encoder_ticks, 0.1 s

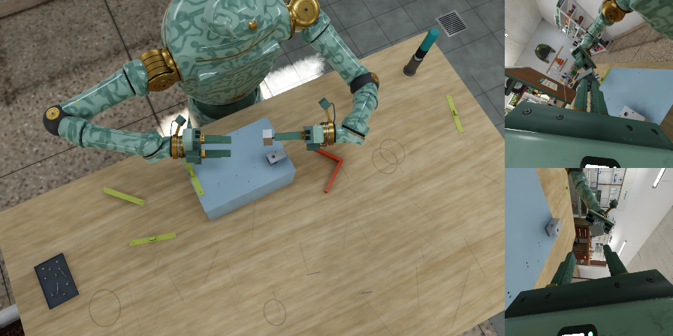R joints 12 88 7 143 159 -17 14, 436 -151 273, 40 91 -7, -22 17 96, 52. L joints 77 26 -41 99 154 -82 -93, 477 -9 289, -39 -92 -9, -34 23 -91, 7. Torso joints 169. Base. Camera 862 -271 1384, -29 13 -95, 43 90 0
2183,3050,2129,3676,3856,1851,2207,52,2920,2343,1579,3173,3804,1118,988,7,169,0,0,2048

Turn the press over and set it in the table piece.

2466,3002,1837,3671,3740,1856,2275,52,2908,2328,1584,3163,3795,1116,976,0,173,0,0,2048
